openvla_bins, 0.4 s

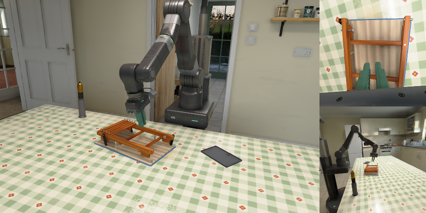R -75 71 982, 16 89 42, -47 44 -77, 10. Base. Camera 504, 3 -95 -31

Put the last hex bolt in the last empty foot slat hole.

186 136 127 104 150 82 23 128 128 128
